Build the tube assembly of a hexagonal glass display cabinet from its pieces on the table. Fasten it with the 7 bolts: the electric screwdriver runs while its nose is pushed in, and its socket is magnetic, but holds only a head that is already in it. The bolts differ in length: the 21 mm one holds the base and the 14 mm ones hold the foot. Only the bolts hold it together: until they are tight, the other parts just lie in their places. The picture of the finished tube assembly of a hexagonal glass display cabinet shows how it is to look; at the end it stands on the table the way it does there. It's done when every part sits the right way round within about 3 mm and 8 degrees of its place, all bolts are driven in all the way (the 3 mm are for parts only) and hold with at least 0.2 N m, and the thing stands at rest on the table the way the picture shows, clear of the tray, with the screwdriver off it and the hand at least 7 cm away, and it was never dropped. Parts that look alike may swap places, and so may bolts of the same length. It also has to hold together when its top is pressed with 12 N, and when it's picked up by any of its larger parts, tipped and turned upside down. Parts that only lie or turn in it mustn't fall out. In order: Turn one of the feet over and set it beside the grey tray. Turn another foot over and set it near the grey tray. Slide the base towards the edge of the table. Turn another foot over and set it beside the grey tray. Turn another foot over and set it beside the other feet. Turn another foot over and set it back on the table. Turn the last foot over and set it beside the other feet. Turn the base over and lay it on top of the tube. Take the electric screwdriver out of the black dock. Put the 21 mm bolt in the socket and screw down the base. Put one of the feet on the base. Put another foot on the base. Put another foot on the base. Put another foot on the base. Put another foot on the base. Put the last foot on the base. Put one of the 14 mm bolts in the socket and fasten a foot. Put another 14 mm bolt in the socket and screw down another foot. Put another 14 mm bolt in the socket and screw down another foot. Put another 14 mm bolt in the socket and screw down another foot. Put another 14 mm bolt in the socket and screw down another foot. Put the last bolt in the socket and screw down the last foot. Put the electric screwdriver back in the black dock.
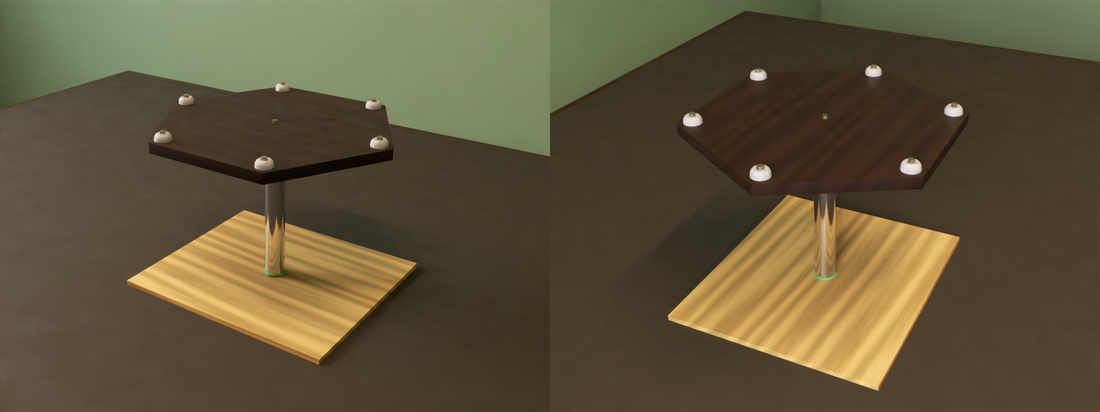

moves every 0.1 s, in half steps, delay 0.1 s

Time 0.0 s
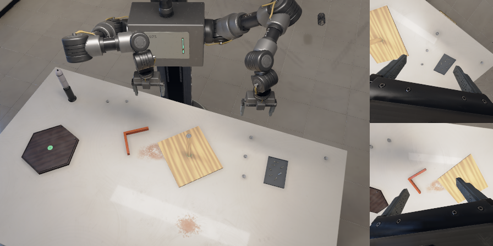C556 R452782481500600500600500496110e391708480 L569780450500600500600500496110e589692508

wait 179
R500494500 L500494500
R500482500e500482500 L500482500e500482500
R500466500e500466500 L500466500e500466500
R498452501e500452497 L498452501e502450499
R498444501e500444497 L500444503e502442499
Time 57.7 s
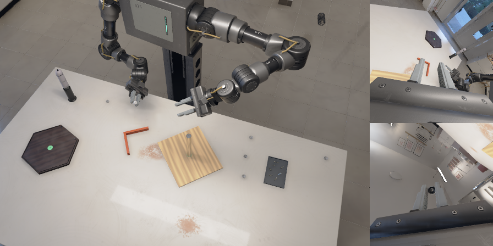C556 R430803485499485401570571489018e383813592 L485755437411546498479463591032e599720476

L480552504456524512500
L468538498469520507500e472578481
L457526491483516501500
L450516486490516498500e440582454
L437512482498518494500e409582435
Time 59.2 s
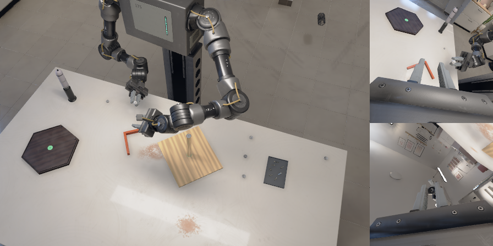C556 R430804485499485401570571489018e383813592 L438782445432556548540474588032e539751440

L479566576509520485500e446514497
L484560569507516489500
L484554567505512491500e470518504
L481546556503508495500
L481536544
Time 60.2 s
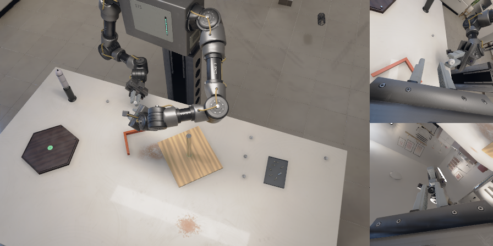C556 R430804485499485401570571489018e383814592 L428804470450560563551462577032e523759442

hold
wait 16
L503498503
L502496506
L508492514
L512490521
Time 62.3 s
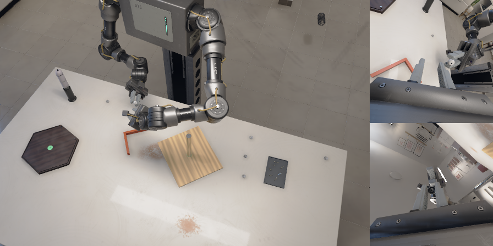C556 R430804485499485401570571489018e383814592 L428804471450560563551462577032e523759442

L518486529
L521482532
L521482532
L520486531
L516490523
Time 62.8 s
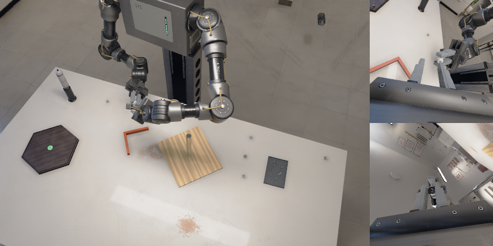C556 R430804485499485401570571489018e383814592 L433800477450560563551462577032e529760442

L510492515
L503496507
hold
hold
hold
hold
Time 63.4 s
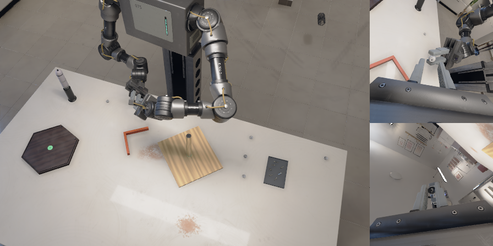C556 R430804485499485401570571489018e383814592 L435799481450560563551462577032e531760443

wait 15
L497504505
L492508512
L487512518
L486514521
L488514520
L490512513500500500497
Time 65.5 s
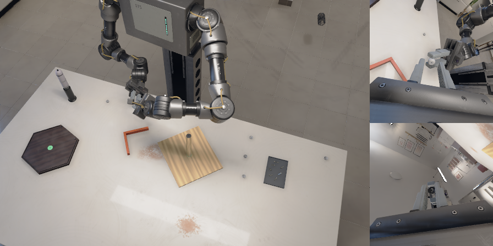C556 R430804485499485401570571489018e383814592 L433801483450559563551462577032e529763444

L493508508
hold
L498502501499500498497
L500500500
L500500500500500500497
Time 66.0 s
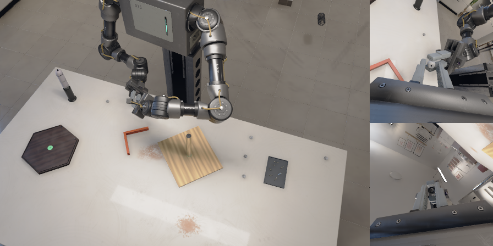C556 R430804485499485401570571489018e383814592 L431803486450560563551462577026e527764444

hold
L500500500500500500497
hold
L500500500500500500497
hold
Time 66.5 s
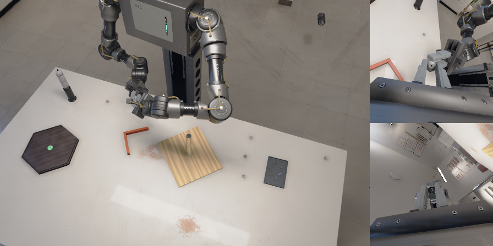C556 R430804485499485401570571489018e383814592 L431803486450560563551462577020e527764444

L500500500500500500497
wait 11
R500500500500500500515
hold
hold
hold
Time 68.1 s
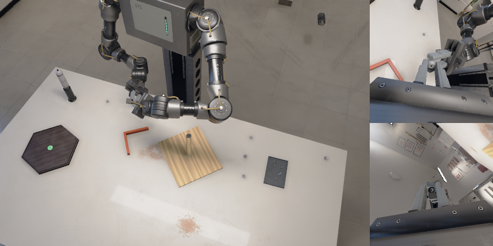C556 R430804485499485401570571489029e383814592 L431803486450560563551462577018e527764444

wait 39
R498500504 L503496497
R496504514 L509490492
R493510526500500500503 L520486486499500498500
R489518540501500502500 L537484483499498496500
R483524549503498510500 L559484483497496493500
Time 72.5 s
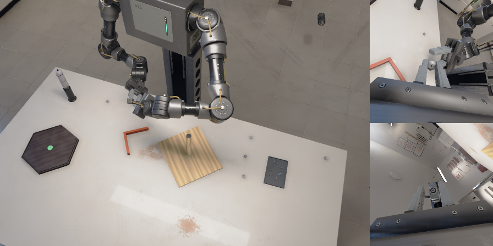C556 R429804487499485401570571489033e382813595 L433801484450560563551462577018e529763444

R476528553508496522500 L582488490494496487500
R472530548512494537500 L597494496492494483500
R468530536515490550500 L604500498491494482500
R466528525517486559500e418462510 L608506497491492482500
R467526516515484560500 L612510492491492482500
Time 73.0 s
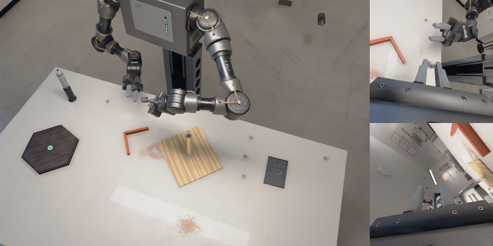C556 R424811499506494400552586498036e371808605 L453799482455569557543461582018e546756444

R469526515515482560500 L611512488489492480500
R468528518513480561500 L610514483489492480500
R468528521512476562500 L605518480491492482500
R465528520509474562500 L606522476489492480500
R464528519506470562500e427438492 L604524470489490480500
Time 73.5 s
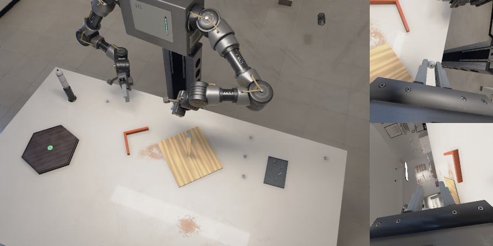C556 R416818504520513403500599513036e352797606 L481802478462580547530463588018e568747450

R467528519506468562500 L602526467491490482500
R465528518505466560500 L600528465489490483500
R467526519504466556500 L602530461486490483500
R467526519501464553500 L601530457486490483500
R466526522500462551500 L596532453489490483500
